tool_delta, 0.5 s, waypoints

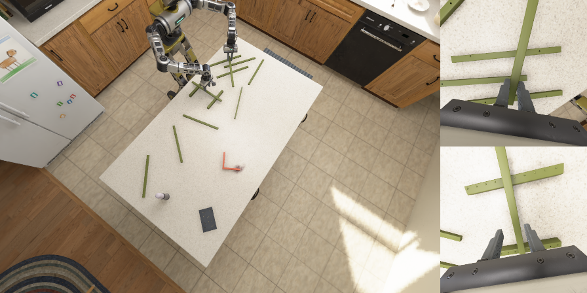R -60 1289 906, 1 100 0, -57 0 -82, 44. L 128 1274 1185, 1 98 -21, -100 -1 -10, 17. Base. Camera 1364, 3 95 30, 100 -4 0

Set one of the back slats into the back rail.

R493433418502509444499 L551505493486500569483 B500500500
